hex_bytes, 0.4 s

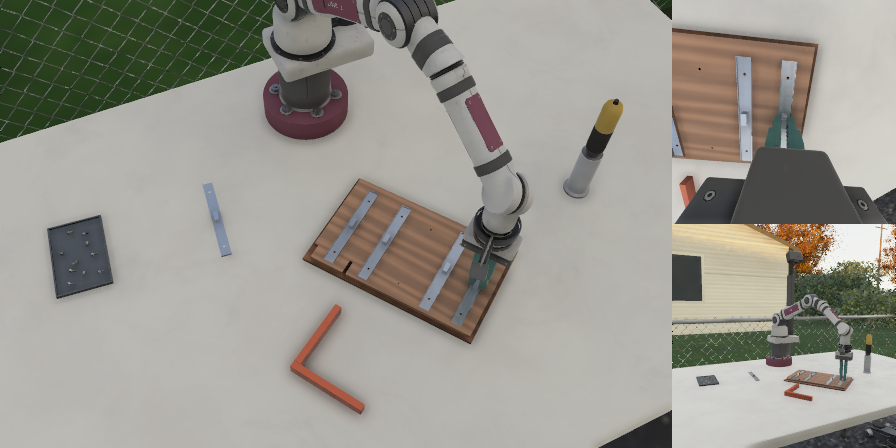R 240 1037 590, 0 100 0, 87 0 -50, 7. Camera 1071, 0 83 56, 100 0 0

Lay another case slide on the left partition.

800800800800800800C3E
